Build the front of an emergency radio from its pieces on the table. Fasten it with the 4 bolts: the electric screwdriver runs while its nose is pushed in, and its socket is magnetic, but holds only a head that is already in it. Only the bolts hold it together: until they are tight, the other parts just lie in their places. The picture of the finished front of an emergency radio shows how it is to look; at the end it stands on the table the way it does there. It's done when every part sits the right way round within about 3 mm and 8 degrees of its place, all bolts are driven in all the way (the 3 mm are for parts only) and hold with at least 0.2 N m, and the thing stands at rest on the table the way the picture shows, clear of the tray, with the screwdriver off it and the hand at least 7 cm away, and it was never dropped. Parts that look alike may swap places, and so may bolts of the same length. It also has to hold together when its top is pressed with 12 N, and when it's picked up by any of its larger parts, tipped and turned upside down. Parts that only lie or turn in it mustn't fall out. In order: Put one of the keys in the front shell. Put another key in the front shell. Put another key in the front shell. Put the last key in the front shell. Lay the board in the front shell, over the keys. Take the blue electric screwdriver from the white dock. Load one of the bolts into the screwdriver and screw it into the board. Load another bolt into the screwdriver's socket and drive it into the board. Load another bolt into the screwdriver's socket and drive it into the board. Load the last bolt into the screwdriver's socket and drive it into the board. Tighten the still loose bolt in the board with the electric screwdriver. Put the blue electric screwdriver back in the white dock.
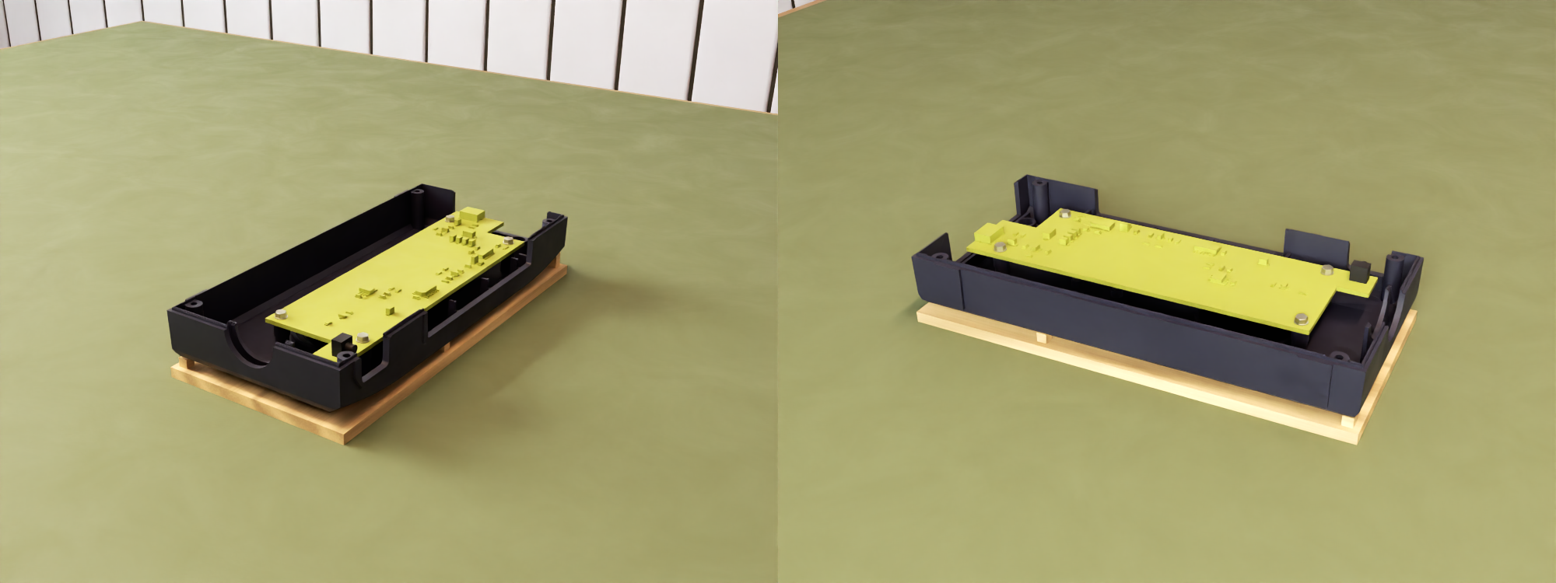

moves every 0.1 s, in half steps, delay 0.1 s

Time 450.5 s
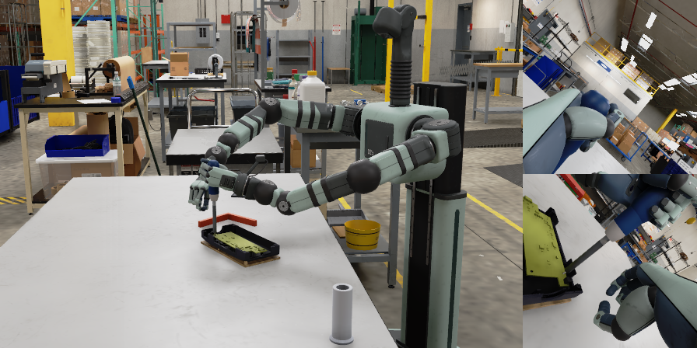C513 R454631686489594469470467411004t514528590i515551592m505537562r492534556e507567776 L457595679430480569565521573000t530447587i516470565m505473563r493477560e567594643

L503500501i501493477
hold
hold
L504500500r499487480
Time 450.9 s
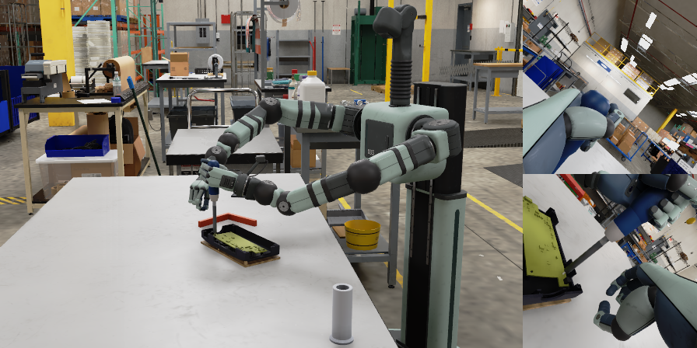C513 R455631686489594469470467411004t514528590i515551592m505537562r492534556e507567776 L457595680430480569565521573000t530447587i517471565m505473563r493477560e567595644

hold
L504498498
hold
Lr498487480
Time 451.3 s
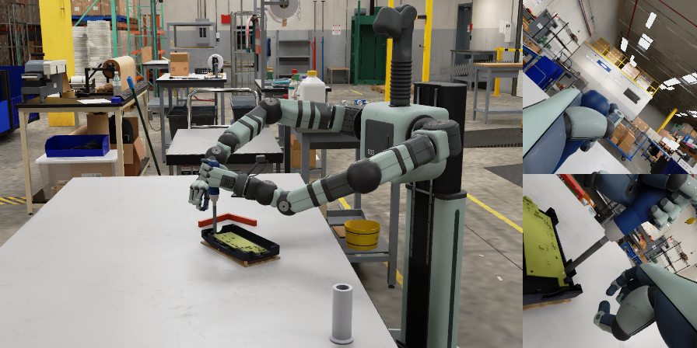C513 R454631686489594469470467411004t514528590i515551592m505537562r492534556e507567776 L457595680430480569566521573000t530447587i517471565m505473563r493477560e567594643

L502496499t498490494
Li500493477
hold
L503496501
hold
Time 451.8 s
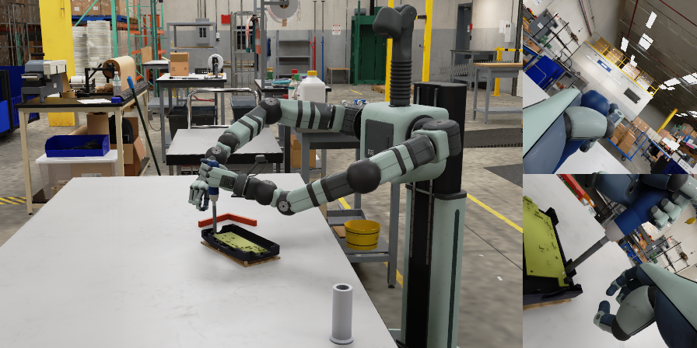C513 R454631686489594469470467411004t514528590i515551592m505537562r492534556e507567776 L457595679430480569565521573000t531447587i516470565m505473563r493477559e567594643

L505496502
L507496501
L506496499
L504496498
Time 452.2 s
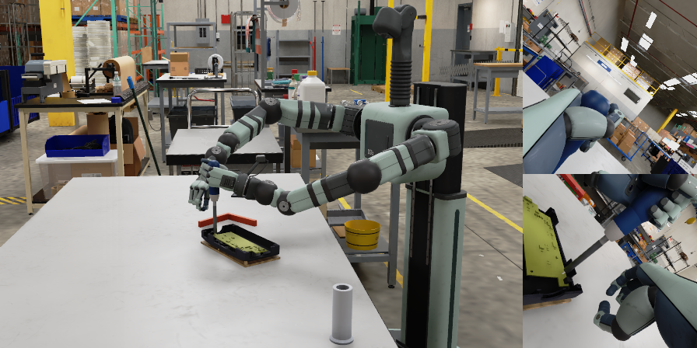C513 R454631686489594469470467411004t514528590i515551592m505537562r492534556e507567776 L457595679430480569565521573000t531447587i516470565m505473563r493477559e567594643

Lt498490493
L502496499
L500498500
hold
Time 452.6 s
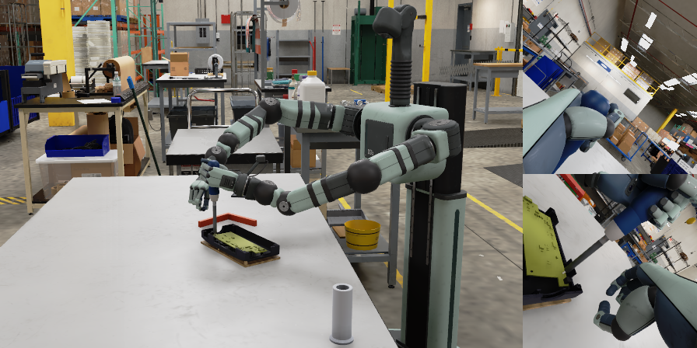C513 R454631686489594469470467411004t514528590i515551592m505537562r492534556e507567776 L457595679430480569565521573000t531447586i516470565m505473563r493477559e567594643

L502498504
L504498503r499487480
hold
L504500500
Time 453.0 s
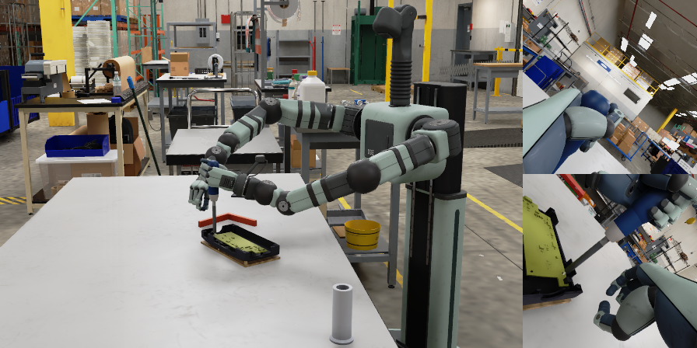C513 R454631686489594469470467411004t514528590i515551592m505537562r492534556e507567776 L457595680430480569565521573000t531447586i516470565m505473563r493477559e567594644

L505498497
hold
hold
L503498501
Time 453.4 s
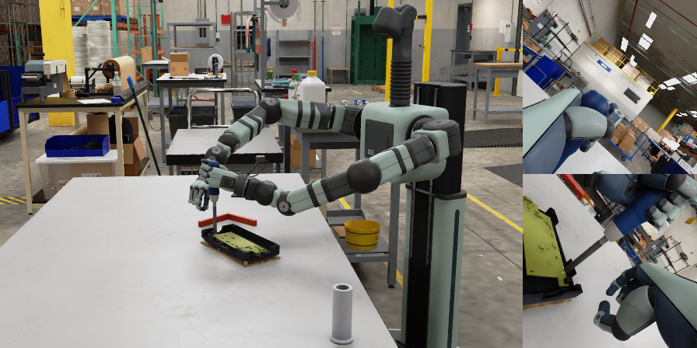C513 R454631686489594469470467411004t514528590i515551592m505537562r492534556e507567776 L457595679430480569565521573000t531447586i516470565m505473563r493477559e567594643

hold
hold
hold
Le473436518
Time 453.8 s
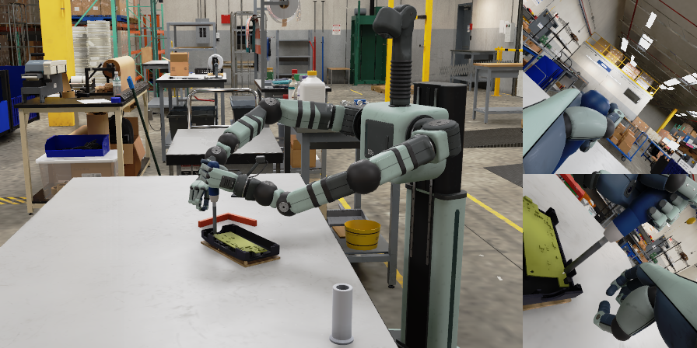C513 R454631686489594469470467411004t514528590i515551592m505537562r492534556e507567776 L457595679430480569565521573000t531447586i516470565m505473563r493477559e567595644

hold
L503492496i501493477
hold
L504496500
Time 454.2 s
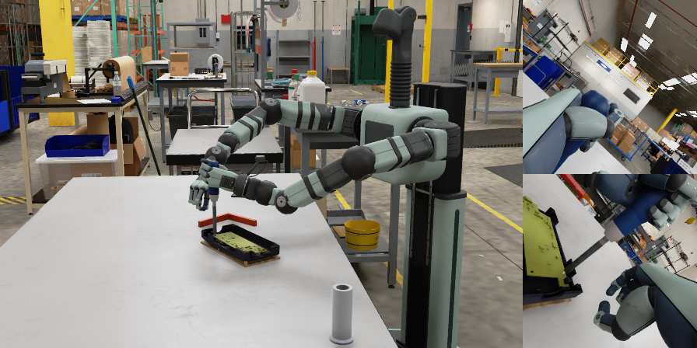C513 R454631686489594469470467411004t514528590i515551592m505537562r492534556e507567776 L457595679430480569566521573000t531447586i517471565m505473563r493477559e564586645

hold
L504496500
L504498498
L503498496
Lr500487481
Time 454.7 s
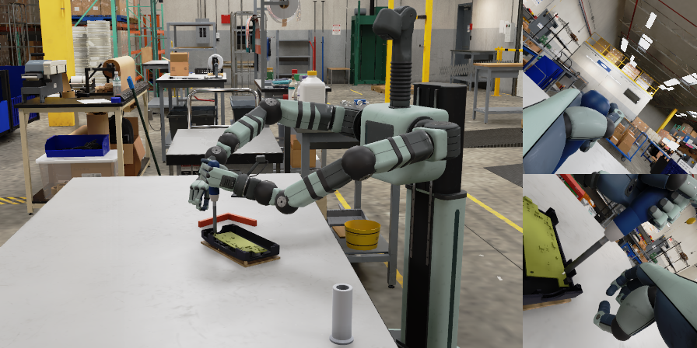C513 R454631686489594469470467411004t514528590i515551592m505537562r492534556e507567776 L457595679430480569565521573000t531447586i517471565m505473563r493477559e564586645

hold
L502498499i500493477
L502500499
L503502501
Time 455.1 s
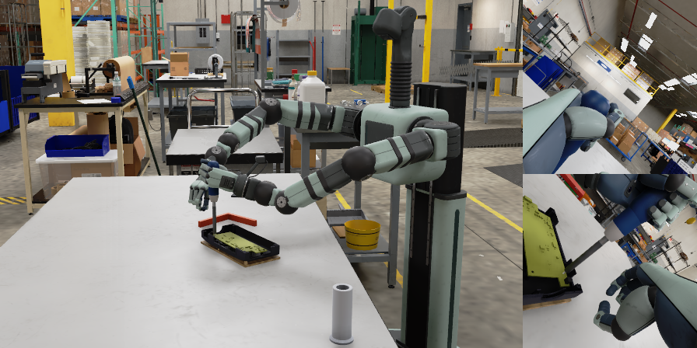C513 R454631686489594469470467411004t514528590i515551592m505537562r492534556e507567776 L457595679430479569565521573000t531447586i517471565m505473563r493477560e564586645

Lr499487480
L503500501t497490494
hold
hold
Lr498487480
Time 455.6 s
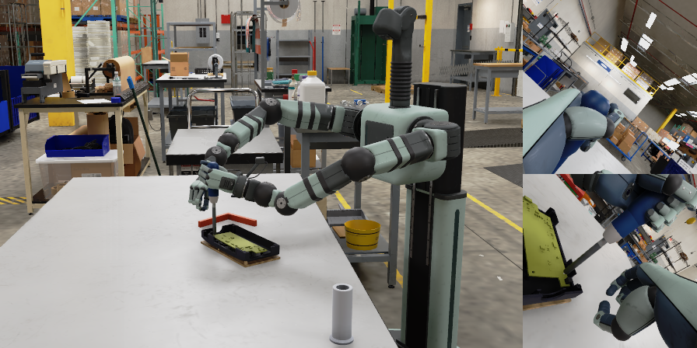C513 R454631686489594469470467411004t514528590i515551592m505537562r492534556e507567776 L456596679430480569566521573000t530447587i516470565m505473563r493477559e564587646

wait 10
L505498497
hold
L503498496
L501498497r499487480
Lt498490494
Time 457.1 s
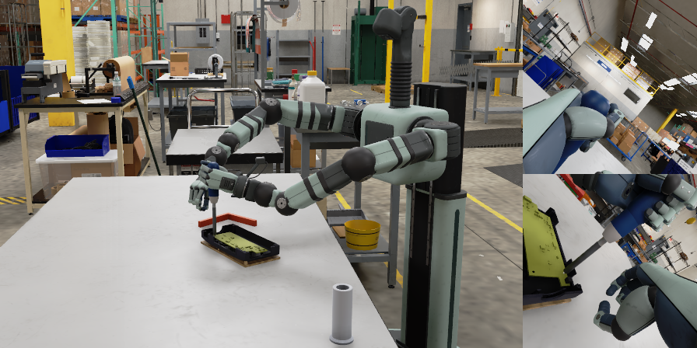C513 R454631686489594469470467411004t514528590i515551592m505537562r492534556e507567776 L457596679430480569565521573000t530447587i516470565m505473563r493477559e564587645

L500496500m501491481
L501496502
L502496504
L504498505t498490493i501493477
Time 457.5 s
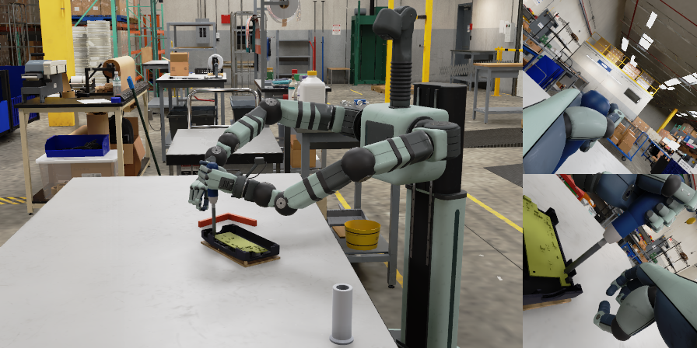C513 R454631686489594469470467411004t514528590i515551592m505537562r492534556e507567776 L456596678430480569565521573000t531447587i516470565m505473563r493477559e564587646

hold
L505498502
L506498499
hold
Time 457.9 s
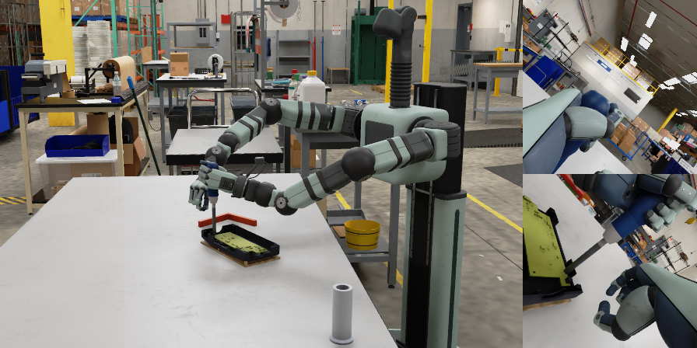C513 R454631686489594469470467411004t514528590i515551592m505537562r492534556e507567776 L456596679430480569566521572000t531447586i517471565m505473563r493477559e564587646

L504498498500500500500m500491480
hold
L501498497
L500498500
Li500493477
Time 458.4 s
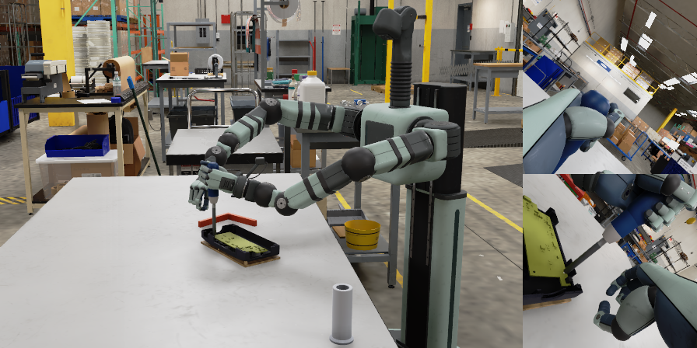C513 R454631686489594469470467411004t514528590i515551592m505537562r492534556e507567776 L456596679430480569566521572000t531447586i517471565m505473563r493477559e564587646

hold
L504498503
hold
L505498502
L506498499
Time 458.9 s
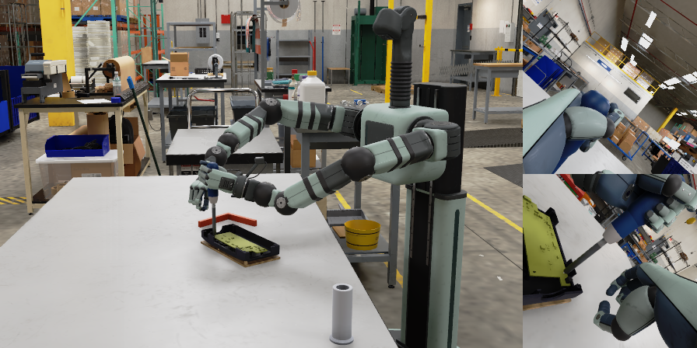C513 R454631686489594469470467411004t514528590i515551592m505537562r492534556e507567776 L456596679430480569566521572000t531447586i516470565m505473563r493477559e564587646

hold
L504498498m500491480
hold
L502498499
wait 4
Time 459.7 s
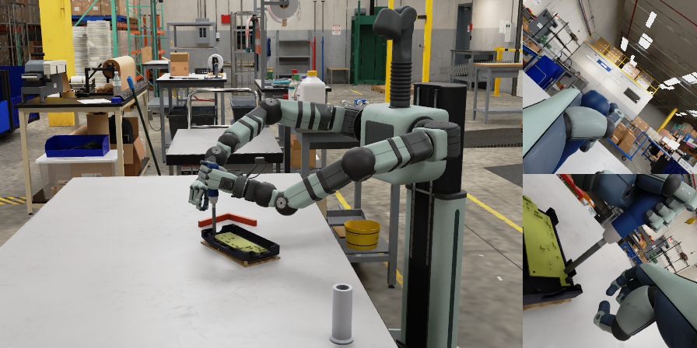C513 R454631686489594469470467411004t514528590i515551592m505537562r492534556e507567776 L456596679430480569566521572000t531447586i516470565m505473563r493477559e564587646

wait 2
Lt497490494r500487481
Le485470523
Re499506494 L503496501
L504496503
Lr499487480
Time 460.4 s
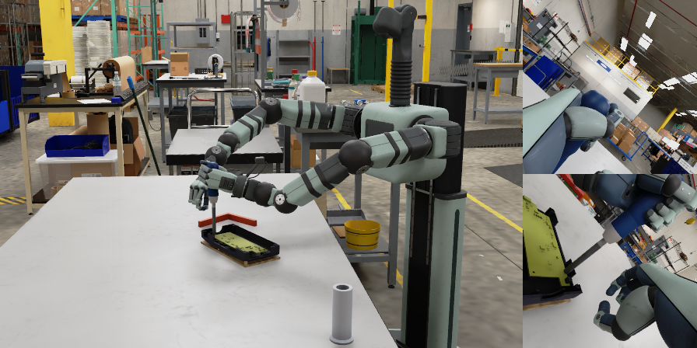C513 R455631687489594469470467411004t514528590i515551592m505537562r492534556e507567776 L456596679430480569566521572000t530447587i516470565m505473563r493477560e562583648

hold
hold
hold
hold
Lr498487480
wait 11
Lt498490494
Li501493477
L503498501
L503500501
L503502501r499487481
L503504501
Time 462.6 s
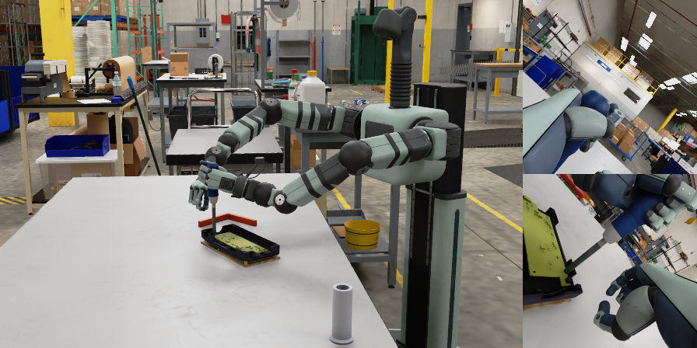C513 R455631686489594469470467411004t514528590i515551592m505537562r492534556e507567776 L456596679430480569566521572000t531447587i517471565m505473563r493477559e562583648

Lt498490493
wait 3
L503502501i500493477
hold
hold
Le495504512
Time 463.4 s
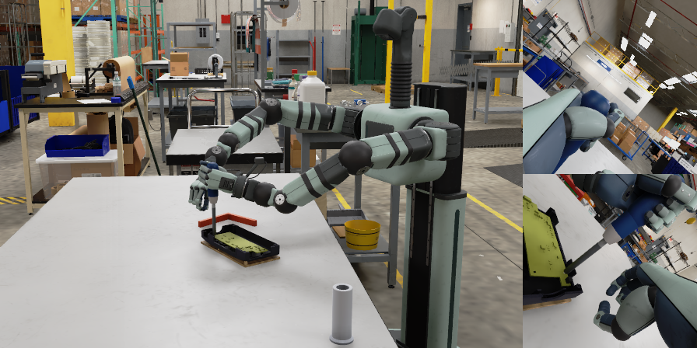C513 R455631686489594469470467411004t514528590i515551592m505537562r492534556e507568776 L456596679430481569566521572000t531447586i516470565m505473563r493477560e562583648

L503504501
hold
L503506501
L503506501
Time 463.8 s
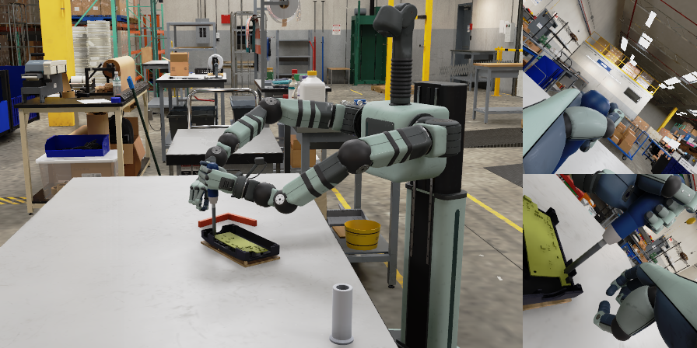C513 R455631687489594469470467411004t514528590i515551592m505537562r492534556e507567776 L456597679430481569566521572000t531447586i516470565m505473563r493477560e562582649

hold
L502506499
R502498499 L502506499
hold
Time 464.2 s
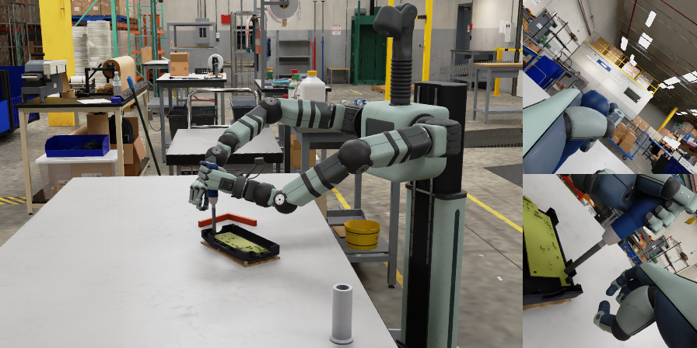C513 R455631686489594469470467411004t514528590i515551592m505537562r492534556e507567776 L456597679430481569566521572000t531447586i516470565m505473563r493477560e562583649

hold
Lt497490494r499487480
hold
hold
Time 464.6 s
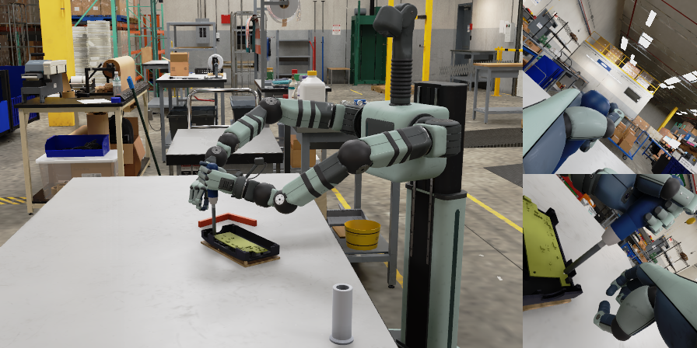C513 R455631686489594469470467411004t514528590i515551592m505537562r492534556e507567776 L456597679430481569566521572000t531447586i516470565m505473563r493477559e562583649

hold
hold
hold
hold
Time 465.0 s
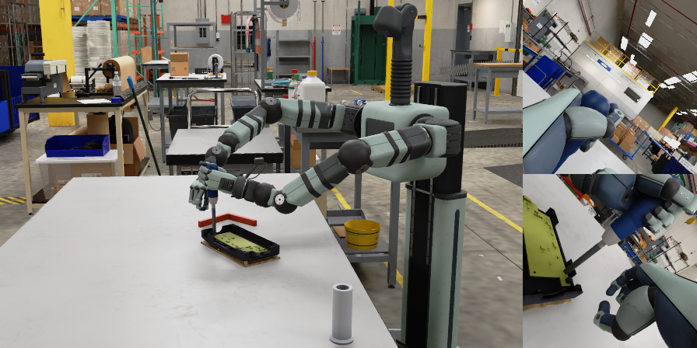C513 R455631686489594469470467411004t514528590i515551592m505537562r492534556e507567776 L456597679430481569566521572000t531447587i516470565m505473563r493477559e562583649

hold
hold
hold
hold
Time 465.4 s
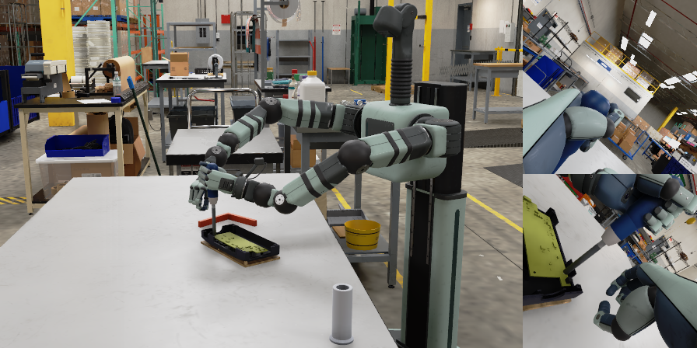C513 R455631686489594469470467411004t514528590i515551592m505537562r492534556e507567776 L456597679430481569566521572000t531447587i516470565m505473563r493477559e562583649

hold
hold
hold
hold
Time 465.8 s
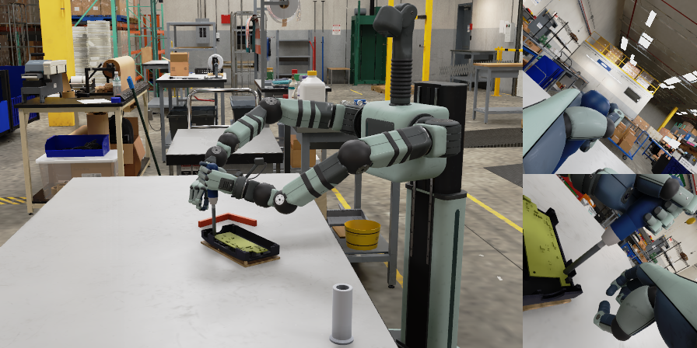C513 R455631686489594469470467411004t514528590i515551592m505537562r492534556e507567776 L456597679430481569566521572000t531447587i516470565m505473563r493477559e562583649

hold
hold
hold
hold
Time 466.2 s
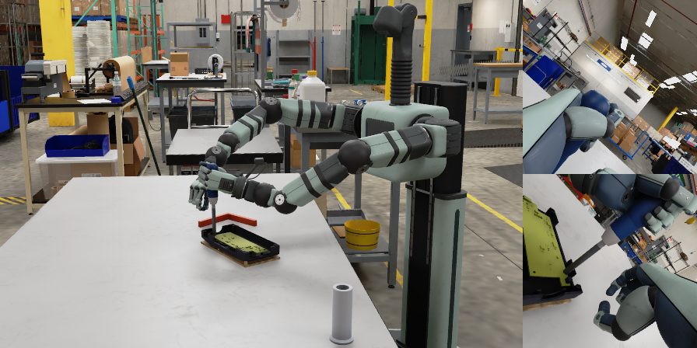C513 R455631686489594469470467411004t514528590i515551592m505537562r492534556e507567776 L456597679430481569566521572000t531447587i516470565m505473563r493477559e562583649

hold
hold
hold
hold
Lt498490494
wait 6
L505502497
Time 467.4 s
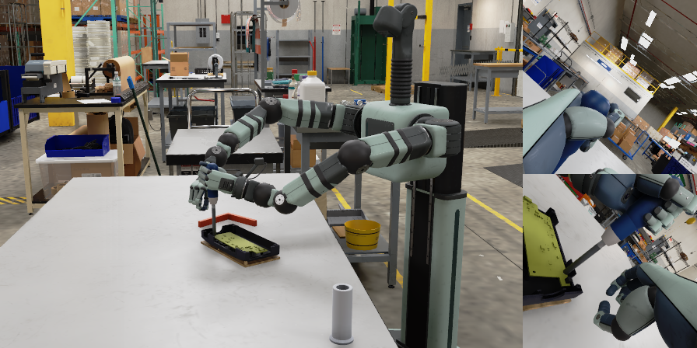C513 R455631686489594469470467411004t514528590i515551592m505537562r492534556e507567776 L456597679430481569566521572000t531447587i516470565m505473563r493477559e562583649

L505500496
L505498493505500502500
L505498482512500501500
L504498467521500501500
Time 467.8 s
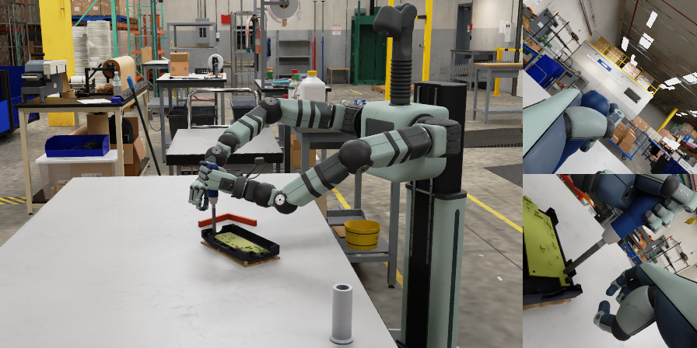C513 R454631686489594469470467411004t514528590i515551592m505537562r492534556e507567776 L456596678430479569566520573000t531447587i516470565m505473563r493477560e562582648

L503498452530500501500t498490493
L502500441535500503500
L502504437538500501500
L503508438538500501500
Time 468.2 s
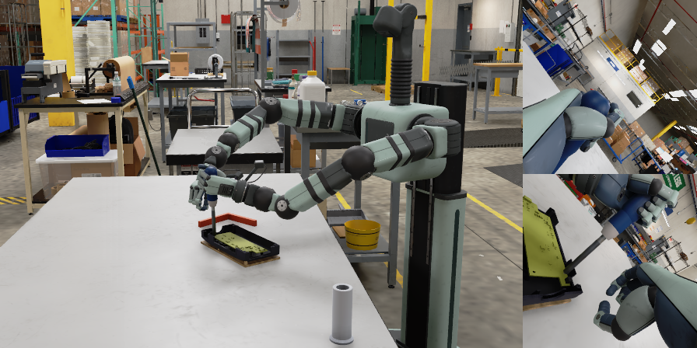C513 R455631686489594469470467411004t514528590i515551592m505537562r492534556e507567776 L456596667430465562566504575000t531447586i516470565m505473563r493477559e564586646

L503510443535500503500
L505510455528500502500
L506506471519498502500t497490494
L506500484510498502500
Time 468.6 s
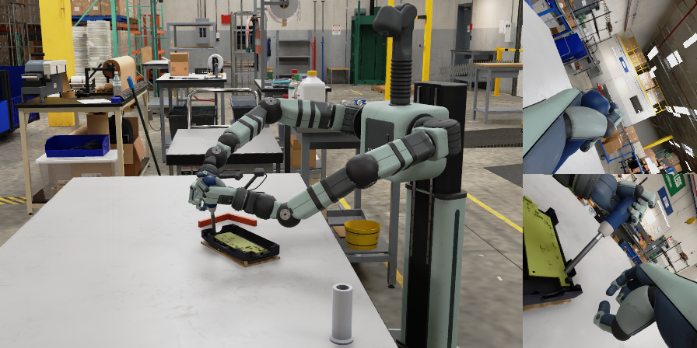C513 R454631686489594469470467411004t514528590i515551592m505537562r492534556e507567776 L456598656430451553566486574000t531447586i516470565m505473563r493477560e566591644

L504494494505500502500
L504488500
hold
hold
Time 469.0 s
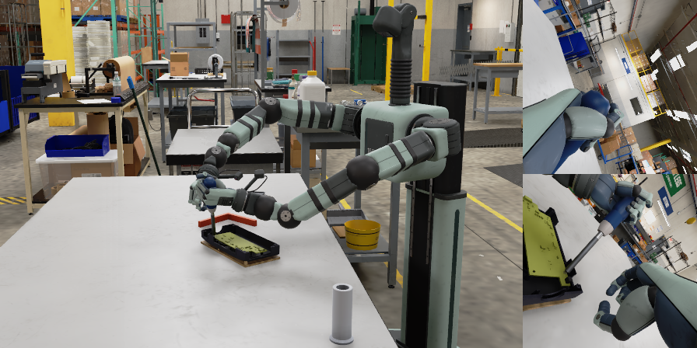C513 R454631686489594469470467411004t514528590i515551592m505537562r492534556e507567776 L456597655431449551566483573000t531447587i516470565m505473563r493477559e567592644

L503494501
hold
hold
hold
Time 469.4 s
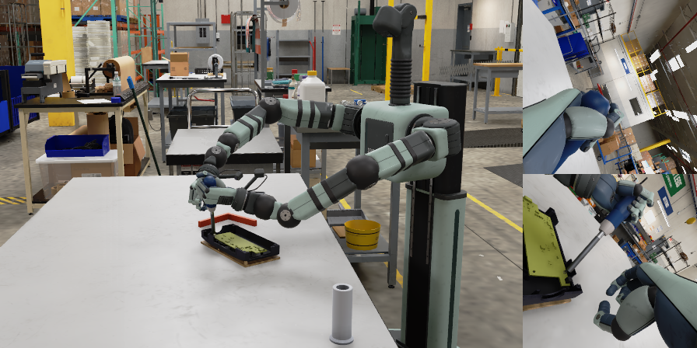C513 R454631686489594469470467411004t514528590i515551592m505537562r492534556e507567776 L456597655431448551566484574000t531447587i516470565m505473563r493477559e567592644

hold
hold
hold
hold
Li501493477
hold
hold
hold
hold
hold
Lr498487481
hold
hold
hold
Li500493477
hold
hold
Lm500491479
hold
Lr499487481
hold
hold
hold
hold
hold
hold
Lr499487480
hold
hold
Li501493477
hold
hold
hold
hold
Lm501491480
Lr500487481
hold
hold
hold
hold
Lr499487480
Li500493477
Lm500491480
hold
Lr498487480
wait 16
Lr499487481
Li501493477
Lm500491480
hold
hold
hold
hold
hold
hold
hold
hold
Li500493477
hold
hold
hold
hold
hold
hold
R504498505
R505496515502496499500 L504492500r500487480
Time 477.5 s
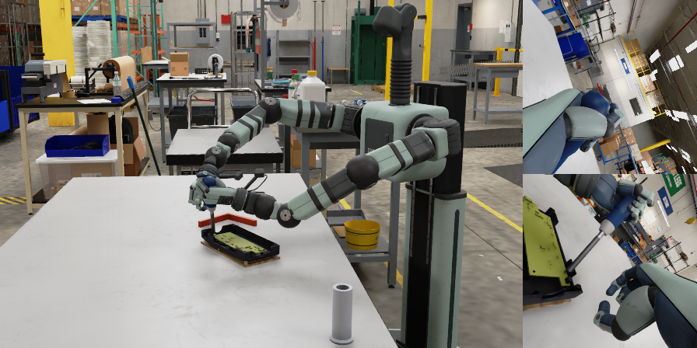C513 R454631686489594469470467411004t514528590i515551592m505537562r492534556e507567776 L456597655431448551566484574000t531447587i516470565m505473563r493477560e566592644

R508496534502494499500 L504490500
R511494559504490498500 L504488500
R517492581504486500500 L504488505t498490494
R518492596506482499500 L504486507497500499500r499487480
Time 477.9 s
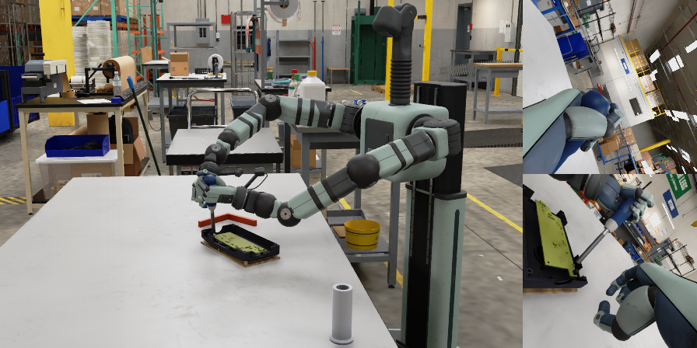C513 R456630696492595470475469408004t514528590i515551592m505537562r492534556e507565781 L456595654431448551566484574000t531447587i516470565m505473563r493477560e567591643

R519494602506482499500 L502484508496500500500
R517496603506482499500 L504480507496500500500
R517500603508480498500 L504480509495500498500i501493477
R517502603508480498500 L504478513490500498500t498490493
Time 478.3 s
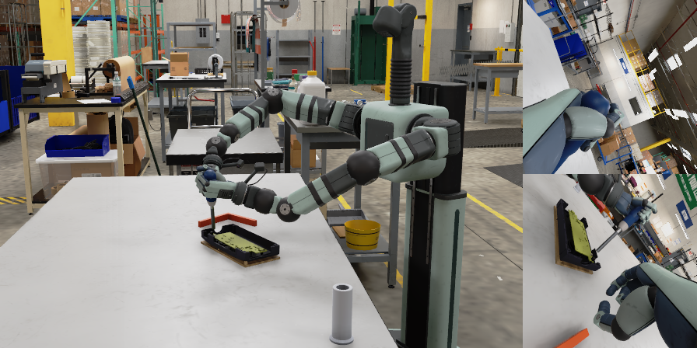C513 R460630718496596474487473404004t514528590i515551592m505537562r492534556e510561797 L456592656431450552566486574000t531447587i516470565m505473563r493477560e567589642

R518504605506480499500 L503478516488500499500
R520504606506482499500e519500548 L504478518489500501500r498487480
R522502605508482498500 L503476521487500500500
R521504603508480498500 L503478525484500499500
